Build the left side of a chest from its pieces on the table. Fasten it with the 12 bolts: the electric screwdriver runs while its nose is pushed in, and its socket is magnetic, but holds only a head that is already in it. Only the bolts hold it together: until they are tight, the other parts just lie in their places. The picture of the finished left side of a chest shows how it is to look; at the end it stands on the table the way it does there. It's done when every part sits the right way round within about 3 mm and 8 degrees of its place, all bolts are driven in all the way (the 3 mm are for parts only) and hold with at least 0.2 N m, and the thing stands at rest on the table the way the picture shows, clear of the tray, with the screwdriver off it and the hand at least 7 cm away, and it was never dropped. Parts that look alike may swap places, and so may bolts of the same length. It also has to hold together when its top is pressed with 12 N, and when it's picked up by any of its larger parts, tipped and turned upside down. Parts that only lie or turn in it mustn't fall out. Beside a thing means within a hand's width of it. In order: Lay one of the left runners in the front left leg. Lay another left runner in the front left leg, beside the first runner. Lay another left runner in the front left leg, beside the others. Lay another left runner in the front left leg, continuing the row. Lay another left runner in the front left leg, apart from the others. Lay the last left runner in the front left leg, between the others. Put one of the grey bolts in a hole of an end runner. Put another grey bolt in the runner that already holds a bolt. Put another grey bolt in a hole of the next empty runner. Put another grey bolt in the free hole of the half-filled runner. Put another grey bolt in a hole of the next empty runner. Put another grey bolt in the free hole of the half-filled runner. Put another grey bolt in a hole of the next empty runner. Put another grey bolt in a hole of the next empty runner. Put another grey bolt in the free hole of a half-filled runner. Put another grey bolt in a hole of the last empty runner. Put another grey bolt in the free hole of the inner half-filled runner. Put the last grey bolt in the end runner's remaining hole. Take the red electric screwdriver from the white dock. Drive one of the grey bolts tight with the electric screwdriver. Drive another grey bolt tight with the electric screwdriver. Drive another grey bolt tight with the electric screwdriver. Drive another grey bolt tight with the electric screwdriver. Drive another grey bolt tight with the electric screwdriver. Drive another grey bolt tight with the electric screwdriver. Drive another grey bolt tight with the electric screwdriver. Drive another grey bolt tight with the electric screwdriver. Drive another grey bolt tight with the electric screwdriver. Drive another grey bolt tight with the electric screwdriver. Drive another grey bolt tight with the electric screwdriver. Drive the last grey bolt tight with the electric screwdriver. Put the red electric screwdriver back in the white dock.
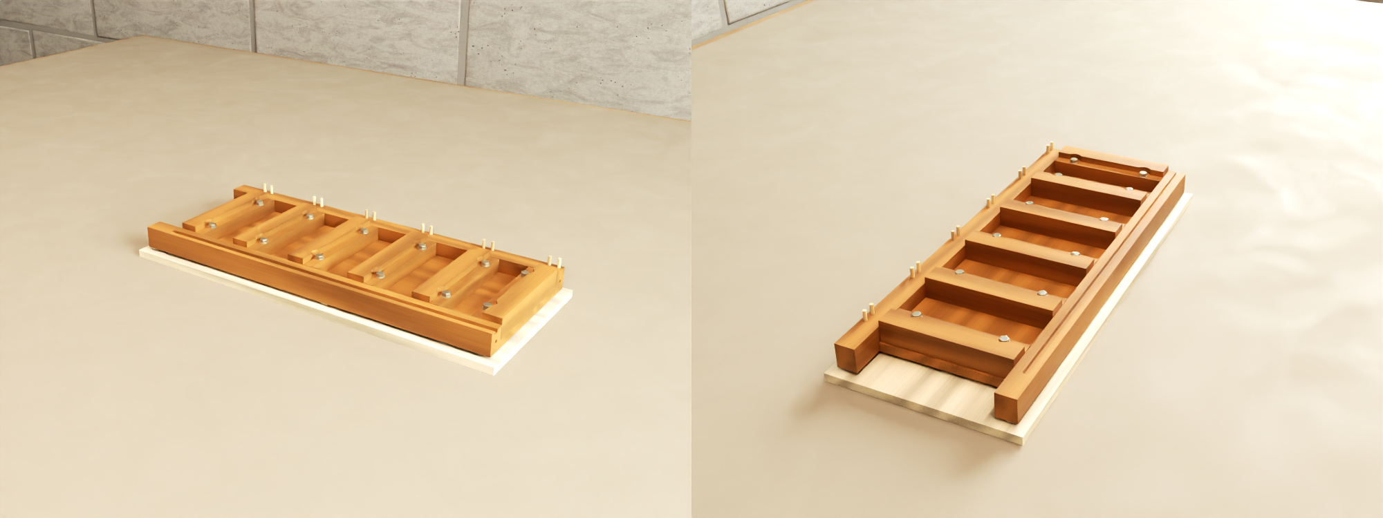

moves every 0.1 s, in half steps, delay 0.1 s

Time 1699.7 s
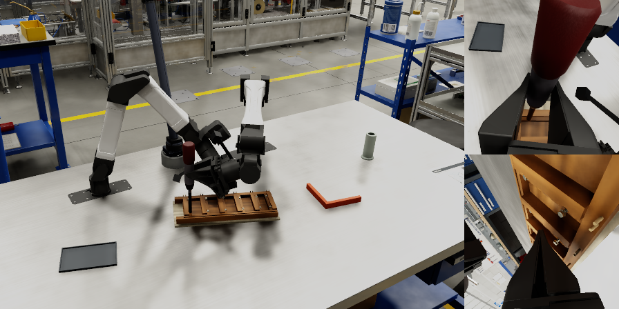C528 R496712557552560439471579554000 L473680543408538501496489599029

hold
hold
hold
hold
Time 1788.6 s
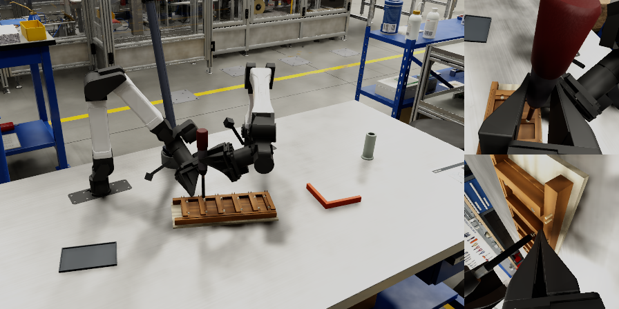C528 R473714563552563442467577554000 L483677559408539502497488599029

L502484497
L502486497495498509500
L505484496
L506484494
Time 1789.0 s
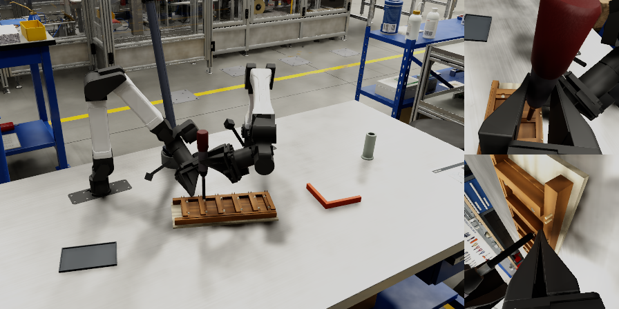C528 R473714563552563442467577554000 L483677559408538501497489599029

L507482492
L508480493
L510478494
L511478492494498506500
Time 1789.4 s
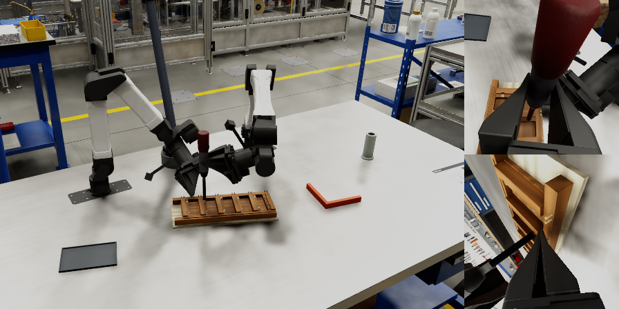C528 R473714563552563442467577554000 L483678559407538502498488599029

L511478492
L512478495
L508476498494496506500
L505474498
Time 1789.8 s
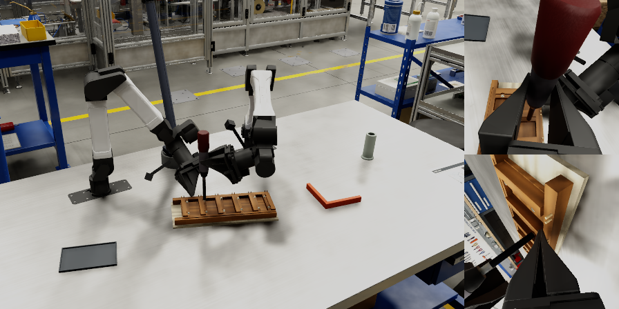C528 R473714563552563442467577554000 L483677559407537503498489599029

L503472499496496507500
L500472500
L498472499
L497472498
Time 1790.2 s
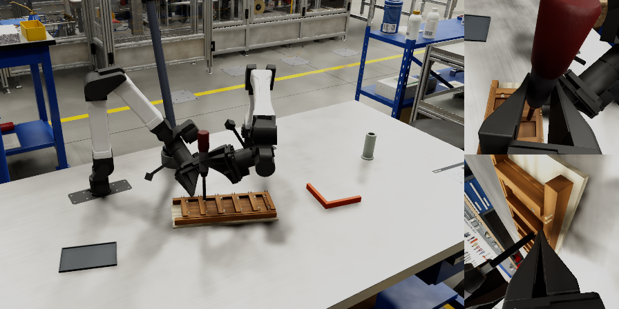C528 R473714563552563442467577554000 L483677559407537502498489599029

L494472499
L493472501
L491474500
L488476500494500506500
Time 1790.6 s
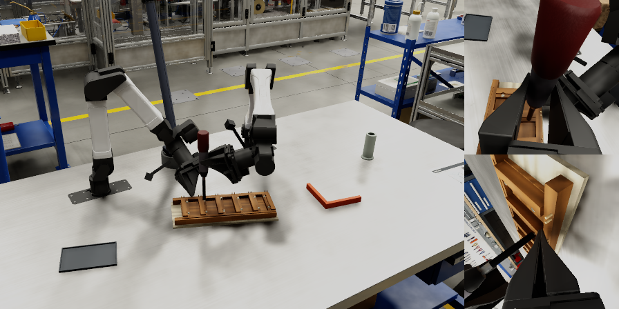C528 R473714563552563442467577554000 L482678559407538501497489599029

L486480504
L486482504494502506500
L486482501
hold
hold
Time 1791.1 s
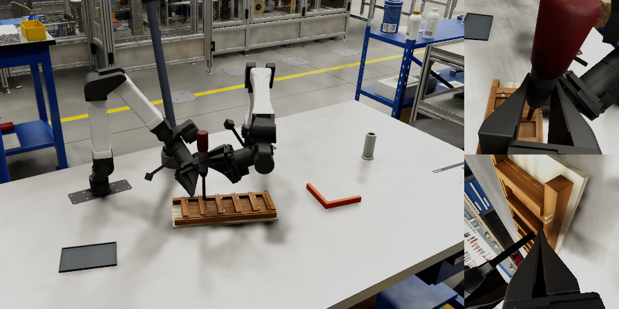C528 R473714563552563442467577554000 L482678559408539501496489599029

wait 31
L488484500494502506500
L497494496496502503500
L503504495497502501500
L505516496499502497500
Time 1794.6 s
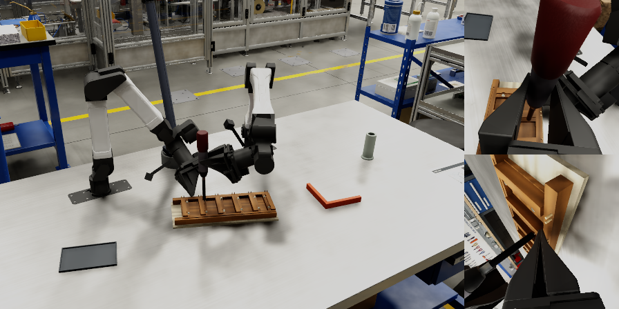C528 R473714563552563442467577554000 L483678559408539501496489599029

L503530499498504495500
L504544500501504489500
L506558501503504486500
L509572505505504480500
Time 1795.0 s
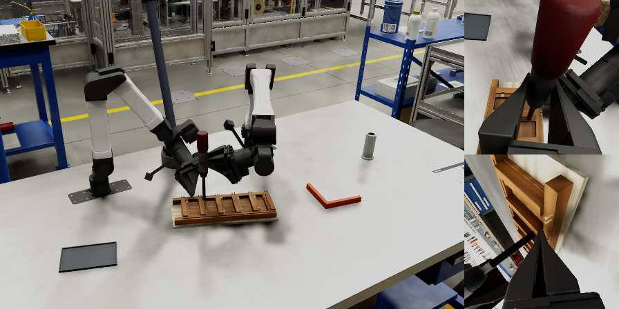C528 R473714563552563442467577554000 L483679559408539501497490599029

L509586508507506476500
L511598509506506473500
L516606509508506470500
L515614511507508467500
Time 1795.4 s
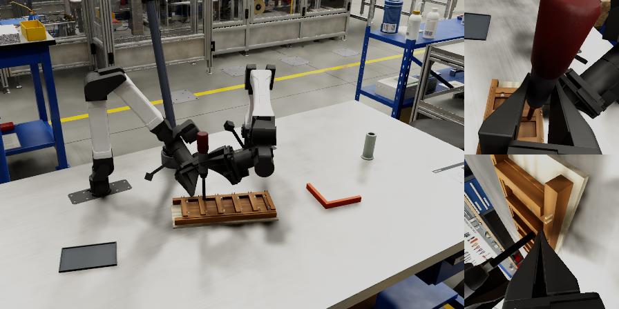C528 R473714563552563442467577554000 L483680559408539501496490599029

L514616512508508465500
hold
L516618512
hold
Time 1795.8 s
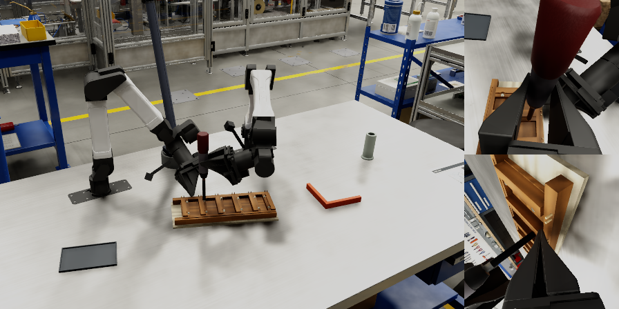C528 R473714563552563442467577554000 L483680559408539501496490599029

L514616512
L514616512509510464500
hold
hold
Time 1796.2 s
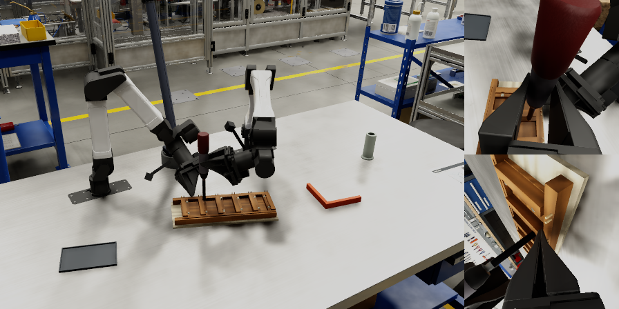C528 R473714563552563442467577554000 L483680559408539501497490599029

hold
hold
hold
hold
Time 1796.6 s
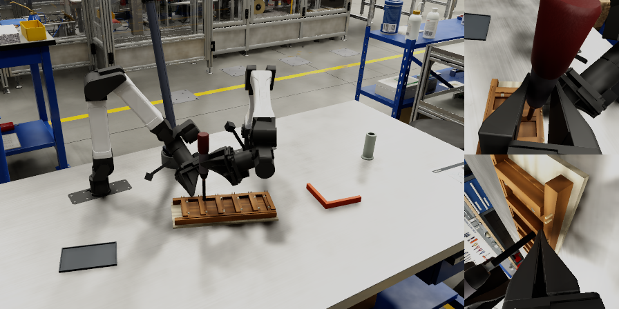C528 R473714563552563442467577554000 L483680559408539501497490599029

hold
hold
hold
hold
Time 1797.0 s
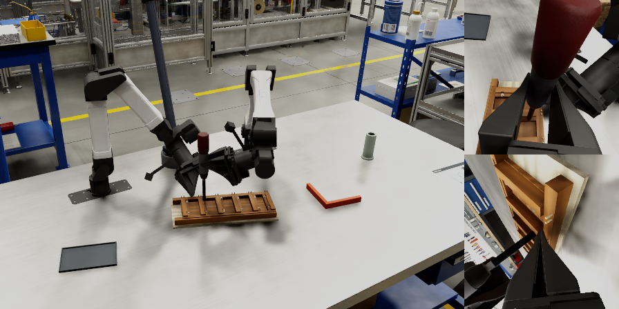C528 R473714563552563442467577554000 L483680559408539501497490599029

hold
hold
hold
hold
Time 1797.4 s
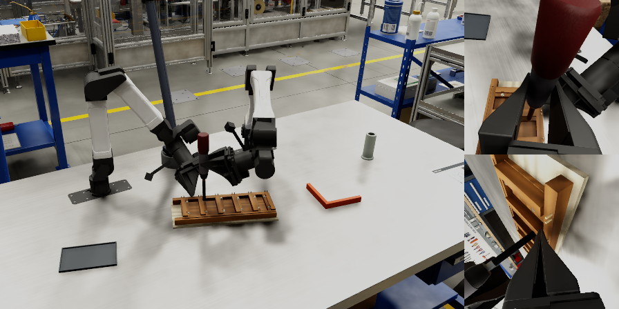C528 R473714563552563442467577554000 L483680559408539501497490599029

hold
hold
hold
hold
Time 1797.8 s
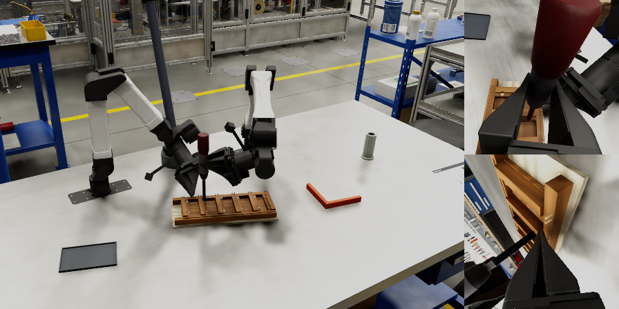C528 R473714563552563442467577554000 L483680559408539501497490599029

hold
hold
hold
hold
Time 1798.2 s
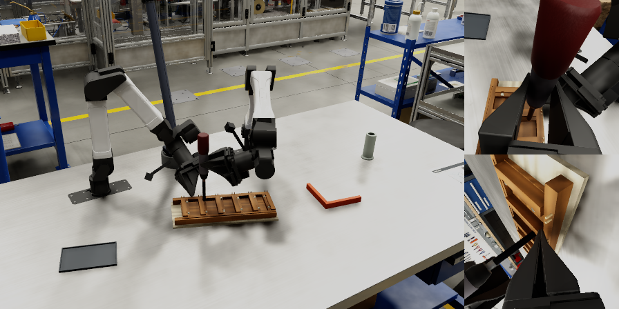C528 R473714563552563442467577554000 L483680559408539501497490599029

hold
hold
hold
hold
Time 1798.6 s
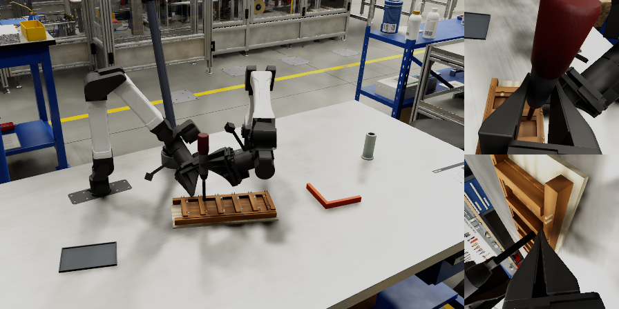C528 R473714563552563442467577554000 L483681559408539501497490599029

hold
hold
hold
hold
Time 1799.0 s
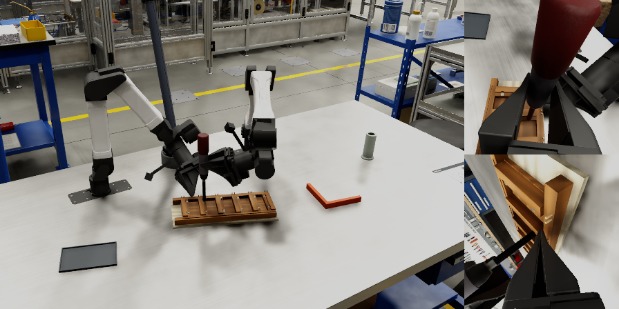C528 R473714563552563442467577554000 L483681559408539501497490599029

hold
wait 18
L515608511
L516604509506508464500
L516592509504506468500
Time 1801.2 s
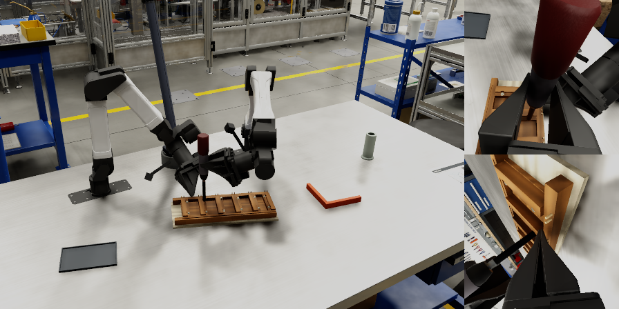C528 R473714563552563442467577554000 L483681558408539501497489599029

L509578508504506472500
L506562506503506479500
L508546502500504484500
L507530499500502488500
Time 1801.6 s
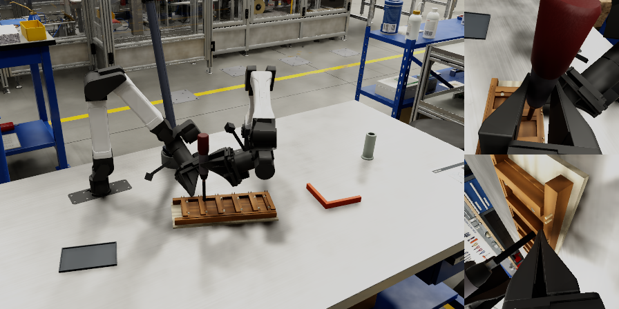C528 R473714563552563442467577554000 L483680558407538501497489599029

L502516501499502493500
L500502500497500498500
L498486499495500504500
L497470498493498508500
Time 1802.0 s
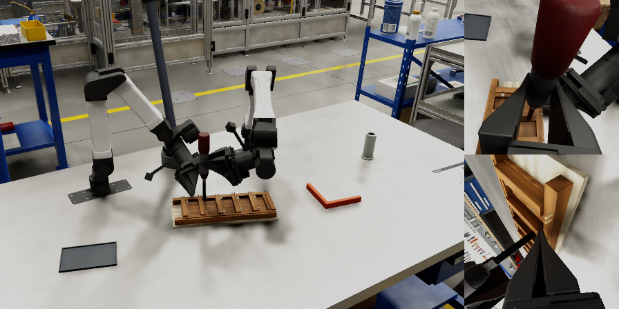C528 R473714563552563442467577554000 L483679559407536501497489599029

L496456495493498512500
L498444495492496518500
L497432494490496522500
L494420494489496524500
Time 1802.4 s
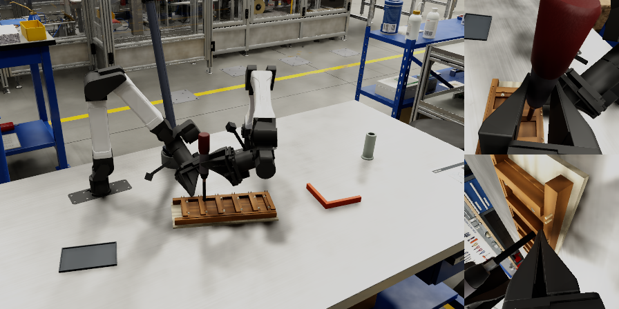C528 R473714563552563442467577554000 L483679559407536502498488599029

L498410492489494528500
L498398492488494530500
L498400492486494529500
L498416495
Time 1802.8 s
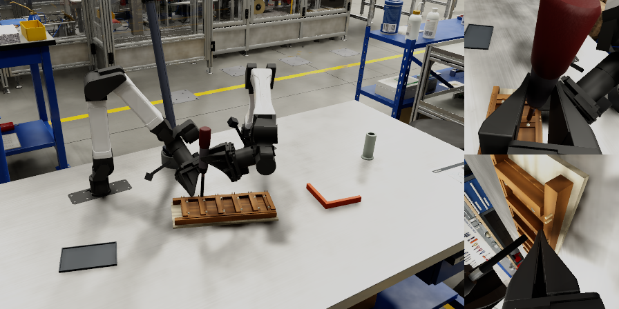C528 R473714563552563442467577554000 L483671558404530500497491600029

L499434497492498514500
L498444499495498509500
L496450500494500506500
L498456499495500504500
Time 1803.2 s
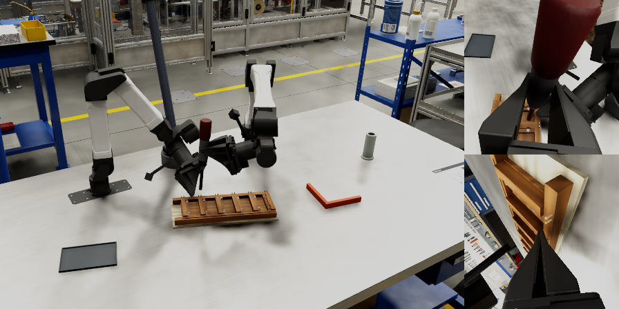C528 R473714563552563442467577554000 L483668559405531500496490599029

L507460499495498502500
L512468502495494502500
L529474505496488503500
L544474507494484506500
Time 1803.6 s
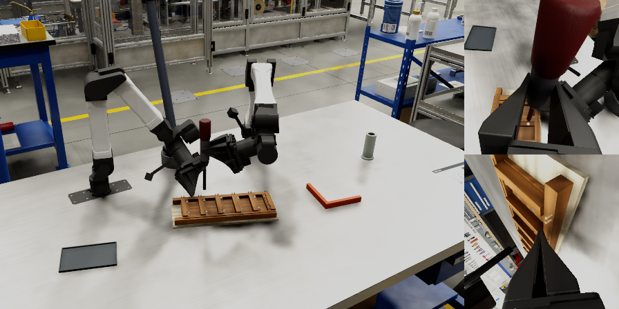C528 R473714563552563442467577554000 L486669559407537497492489599029

L549470507492482507500
L540470506491484508500
L527470506491488511500
L514474503
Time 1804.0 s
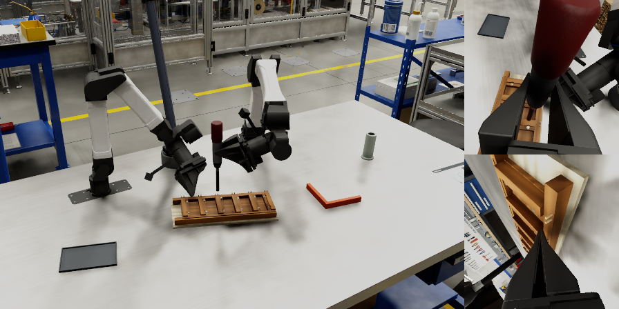C528 R473714563552563442467577554000 L494671560409539488482489598029

L505472503
L500468500491498511500
hold
hold
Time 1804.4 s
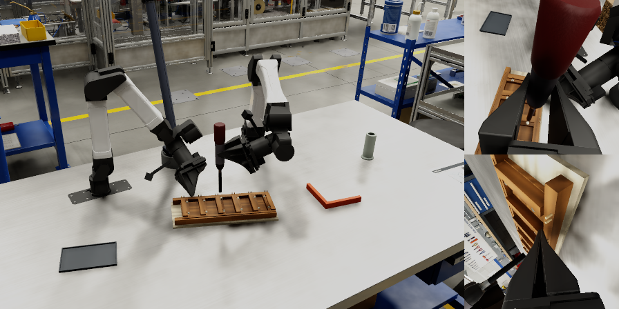C528 R473714563552563442467578554000 L495672560409539487481489598029

hold
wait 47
L499464497
L499468497
L497472496
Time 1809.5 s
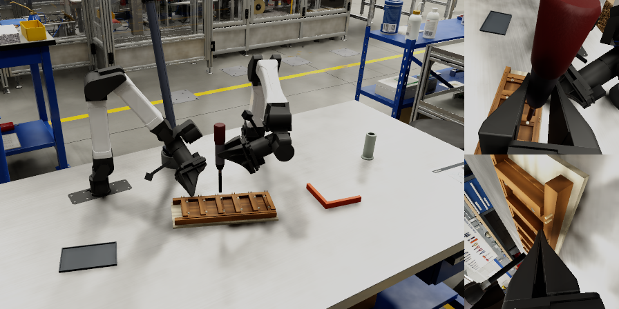C528 R473714563552563442467578554000 L495672560409539487481489598029

L500478496492498514500
L504482493492498514500
L500486496
L500488496
